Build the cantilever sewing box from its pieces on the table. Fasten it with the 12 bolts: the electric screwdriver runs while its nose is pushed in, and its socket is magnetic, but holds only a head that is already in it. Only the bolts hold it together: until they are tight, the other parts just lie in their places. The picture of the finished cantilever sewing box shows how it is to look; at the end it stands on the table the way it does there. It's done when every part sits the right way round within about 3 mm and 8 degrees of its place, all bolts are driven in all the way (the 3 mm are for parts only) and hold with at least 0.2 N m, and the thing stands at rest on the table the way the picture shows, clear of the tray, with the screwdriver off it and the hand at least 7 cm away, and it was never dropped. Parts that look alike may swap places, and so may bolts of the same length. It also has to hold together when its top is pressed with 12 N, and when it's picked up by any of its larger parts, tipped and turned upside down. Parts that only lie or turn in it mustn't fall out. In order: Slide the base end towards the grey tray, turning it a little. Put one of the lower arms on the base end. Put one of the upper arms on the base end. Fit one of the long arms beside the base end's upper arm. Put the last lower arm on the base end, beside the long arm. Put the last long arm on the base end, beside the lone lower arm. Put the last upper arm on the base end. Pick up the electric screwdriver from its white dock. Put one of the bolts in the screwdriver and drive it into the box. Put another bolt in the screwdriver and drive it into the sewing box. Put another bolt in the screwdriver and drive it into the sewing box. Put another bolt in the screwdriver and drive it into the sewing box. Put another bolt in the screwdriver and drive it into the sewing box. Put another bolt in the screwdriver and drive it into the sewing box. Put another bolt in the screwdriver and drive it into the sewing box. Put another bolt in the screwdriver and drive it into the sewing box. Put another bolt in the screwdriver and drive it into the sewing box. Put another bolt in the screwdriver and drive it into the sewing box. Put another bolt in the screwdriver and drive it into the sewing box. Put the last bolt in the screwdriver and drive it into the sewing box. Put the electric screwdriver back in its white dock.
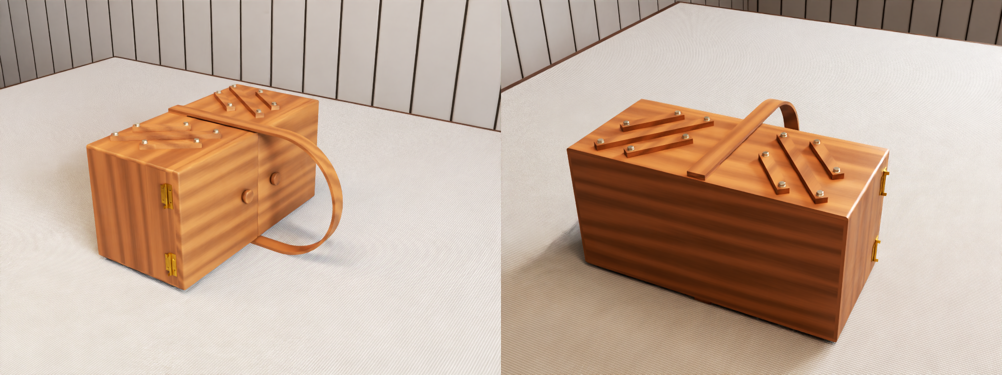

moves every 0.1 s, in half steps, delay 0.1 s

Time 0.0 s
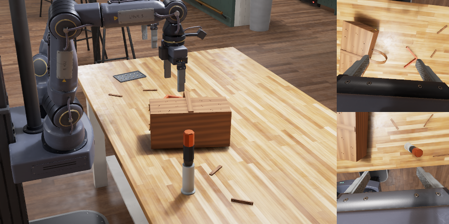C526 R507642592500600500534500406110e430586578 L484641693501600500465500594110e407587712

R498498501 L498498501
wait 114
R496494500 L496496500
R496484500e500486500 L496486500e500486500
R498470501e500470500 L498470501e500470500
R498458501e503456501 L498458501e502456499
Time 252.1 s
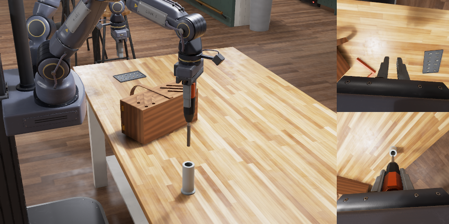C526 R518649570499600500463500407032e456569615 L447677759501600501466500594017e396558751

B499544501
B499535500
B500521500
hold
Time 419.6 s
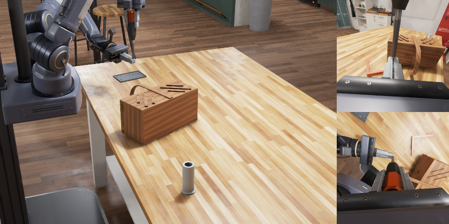C526 R463639747500600501594500465032e440565673 L463679747576518437436500423001e379614823

hold
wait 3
Re490496507
hold
hold
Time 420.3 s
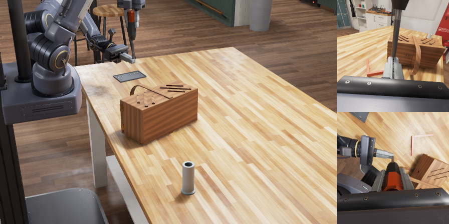C526 R463639747500600501594500465032e439565674 L463679747576518437436500423001e379614823

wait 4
L499498498500500500514
L499500498500500500510
hold
L498498496
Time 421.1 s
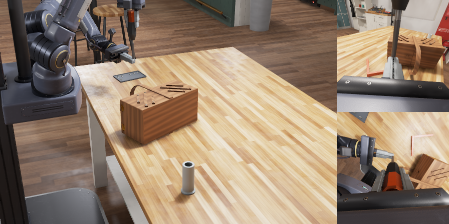C526 R463639747500600501594500465032e438564674 L463679747576517437436500423001e379614823

hold
hold
hold
hold
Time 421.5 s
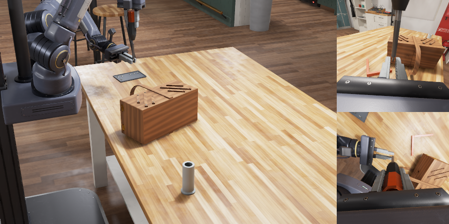C526 R463639747500600501594500465032e438565674 L463679747576517437436500423011e379614823

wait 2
L499500498
L499506498
L499514498
L499520498
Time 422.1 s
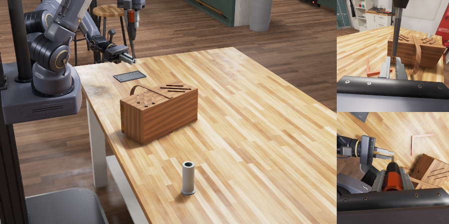C526 R463639747500600501594500465032e438565674 L463680747576518437436500423011e379615823

L499520498
L501514497
hold
hold
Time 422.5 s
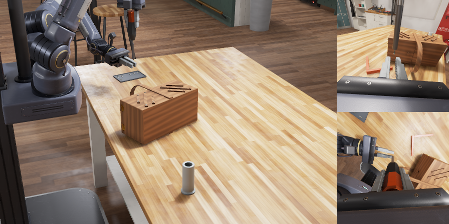C526 R463639747500600501594500465032e438565674 L463684747576517437436500423011e380619824

hold
hold
hold
hold
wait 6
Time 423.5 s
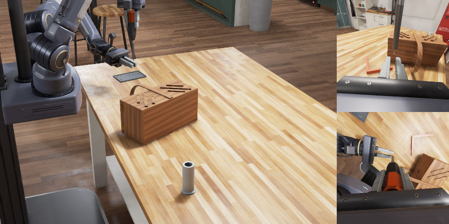C526 R463639747500600501594500465032e438565674 L463684747576518437436500423011e380619824

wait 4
R499496494500504500500 L496500500504500503500
R502496483500512500500 L493506508514502509500e495474496
R508498464500518500500 L490516519525502516500
R518498441500524500500 L484528542535504524500
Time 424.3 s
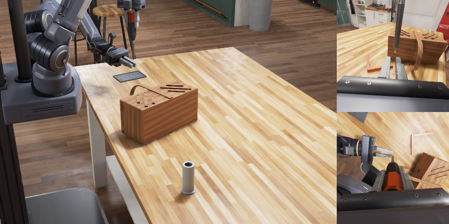C526 R463639746500600501592500461032e438564673 L462685749575523437435501424011e380616824

R526498421500530500500 L477540564545508530500
R529500410500532500500 L472548580550510535500
R528500408500530500500 L468550589551510537500
R530500407498530501500 L467550596549510537500
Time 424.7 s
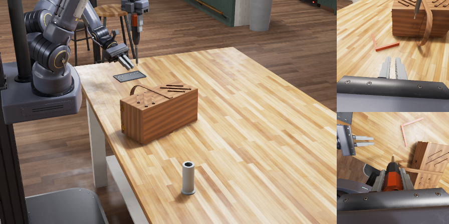C526 R468640731500600501582500442032e436560662 L458693762563557447430510429011e383595815

R529500405498530501500 L465550597547512538500
R531498405500530500500 L462550599546514539500
R530498403499528498500 L459550598546514539500
R527500405499528498500 L458550597545516542500
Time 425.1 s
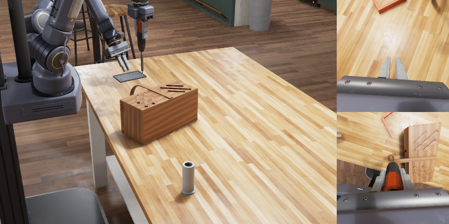C526 R475641710500600501566501425032e433557649 L450704785539586468421513440011e397581799

R527502409500530500500 L463548592543516543500
R528502411500530500500 L468544585537514539500
R528502411500528500500 L473542573528512533500
R529504417500526500500 L480536547516506517500
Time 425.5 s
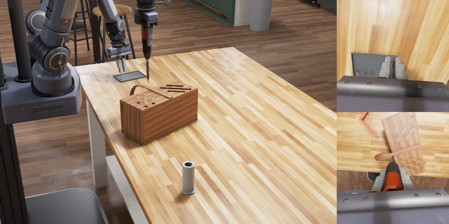C526 R482642690500600501547500412032e428555639 L443714805508599494412505452011e418584783

R524506426498520501500 L486528525508504507500
R515508447498510501500 L492514511
R509506466 L496504502500500500500
R503502485
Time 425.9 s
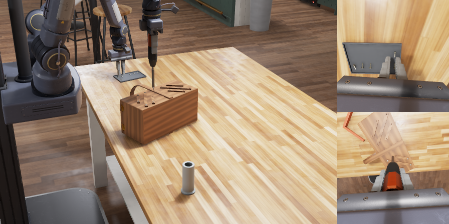C526 R488644674500600500534500406032e427556634 L441720813500600502410501456011e424590781

hold
hold
hold
hold
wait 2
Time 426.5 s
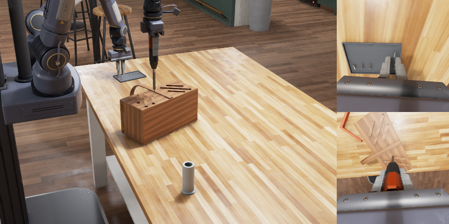C526 R488644672500600500534500406032e427556634 L440720812500600501411501455011e424590782

hold
hold
hold
hold
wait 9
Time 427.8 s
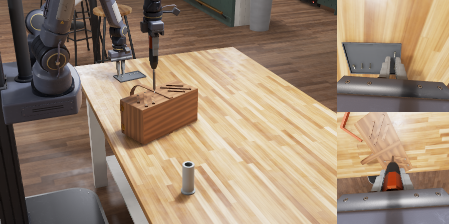C526 R488644672500600500534500406032e427556634 L440720812500600501411501455011e424591782

hold
hold
hold
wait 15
R496498497 L497502499500498500500
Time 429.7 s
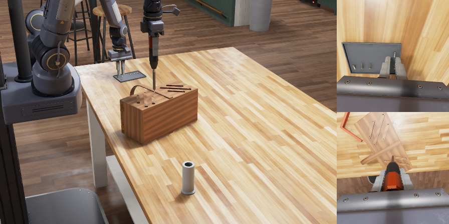C526 R488644672500600500534500406032e427556634 L440720812500600501411501455011e424591782

R491504496 L496508500500494500500
R488506495 L496514500500490500500
R490506494 L499514498500492500500
R491504496 L501512497500494500500
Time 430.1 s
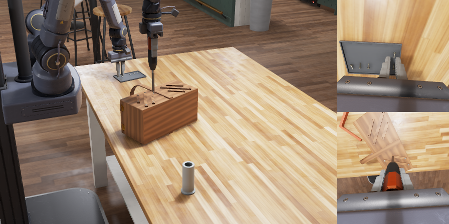C526 R487645672500600500534500406032e426556633 L440722812500600501413501451011e425592782

R495502498 L499508498
R497500499 L497504499
L497504499
R497500499 L499504498
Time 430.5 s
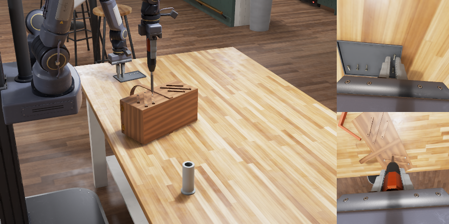C526 R486647671500600500534500406032e426555633 L440724812500600501414501449011e426594783

R498498501 L500504500
L498504501
L498504501
L498504501
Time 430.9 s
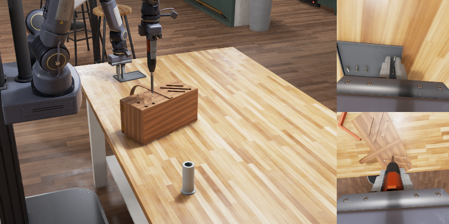C526 R486647672500600500534500406032e426556633 L440725812500600501414501449011e426595783

L497504499
L496504497
hold
hold
hold
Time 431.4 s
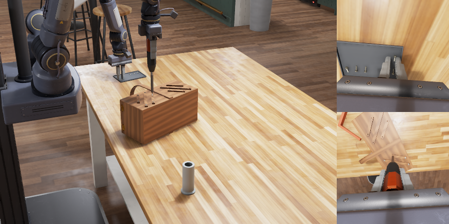C526 R486647672500600500534500406032e426555633 L440726812500600501414501449011e426595784

hold
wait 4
L496502497500500500489
hold
hold
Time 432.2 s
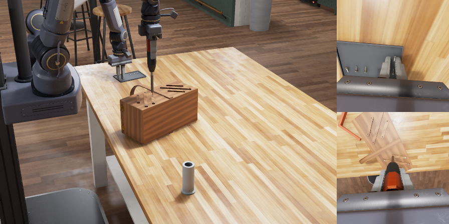C526 R486647672500600500534500406032e426556633 L440726812500600501414501449011e426595784

L503502501
R499498498
R499500498
R500502500
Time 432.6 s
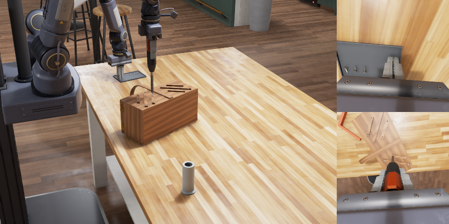C526 R486647671500600500534500406032e426556633 L440726812500600501414500449002e426595784

R498502501
R497500499
R497500499
R497502499
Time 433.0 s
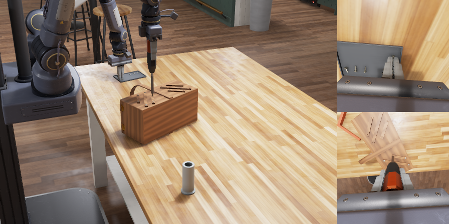C526 R487648671500600500534500406032e427556634 L440726812500600501414500449002e426595784

R496502502
R496500502
R497500499
R497500499
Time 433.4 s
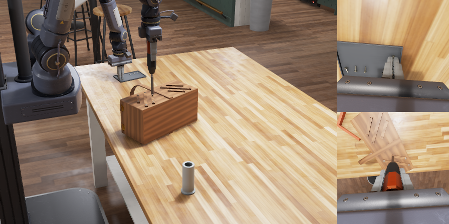C526 R487649672500600500534500406032e427556634 L440726812500600501414501449002e426595784

hold
hold
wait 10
R497498499 L499496498
R497500499 L500482496498498496500
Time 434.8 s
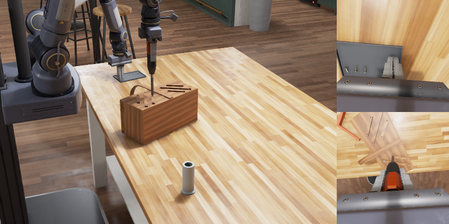C526 R486649672500600500534500406032e427556634 L440726812500600501414501449002e426595784

R497502499 L506464481489496488500
R497504499 L515450456475492475500
R497506499 L526444430464488462500
R497506499 L535442412459486456500
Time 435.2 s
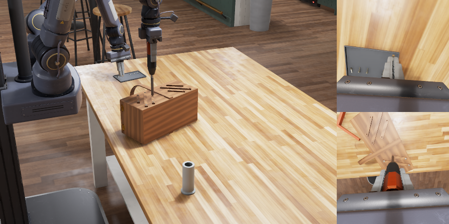C526 R487650672500600500534500406032e427556634 L442718805514598489417506445002e418589789

R497506499 L538436401453486454500
R497508499 L536434397452486455500
L535438400452488455500
R496506497 L533442399453490457500e418558568
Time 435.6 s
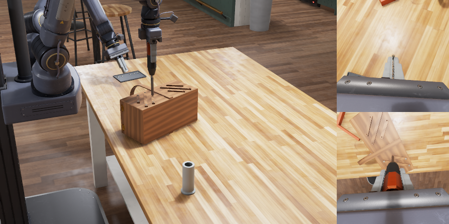C526 R486651672500600500534500406032e428556634 L450705784546580462426511433002e394586805

R496508497 L534442396451490458500
L534440396448492457500
R497508499 L531440405449492459500
L527440409451494463500
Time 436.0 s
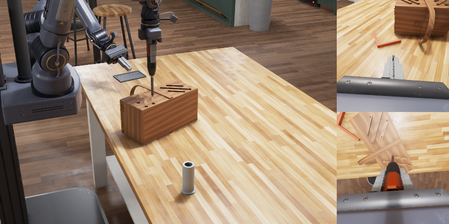C526 R486651671500600500534500406032e427556634 L458693762569544442433506426002e379602819

L522446425463496472500
R498508496 L515462447481498485500
L508478464493500495500
L502488483
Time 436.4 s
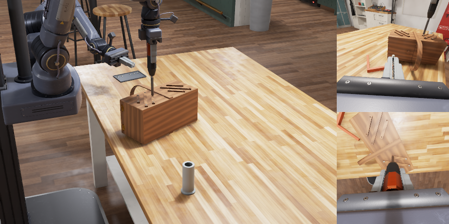C526 R487651672500600500534500406032e428556634 L462684747575518437436500423002e376621825

R496508497 L500496496499500498500
R496510497
hold
hold
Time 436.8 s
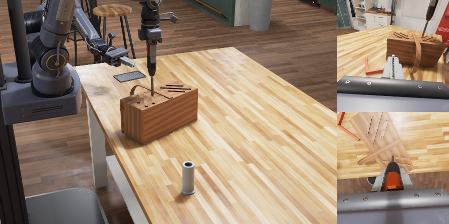C526 R486651671500600500534500406032e428556634 L463683746576517437436500423002e376623825

hold
hold
hold
hold
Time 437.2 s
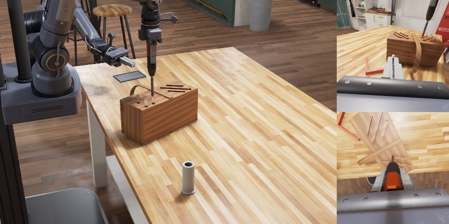C526 R486651671500600500534500406032e428556634 L463683746576517437436500423002e376623825

hold
hold
hold
hold
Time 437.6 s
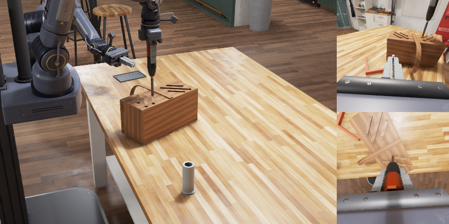C526 R486651671500600500534500406032e428556634 L463683746576517437436500423002e376623825

hold
hold
hold
hold
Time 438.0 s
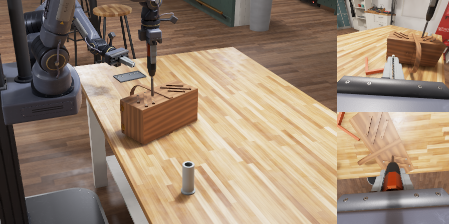C526 R486651671500600500534500406032e428556634 L463683746576517437436500423002e376623825

hold
hold
hold
hold
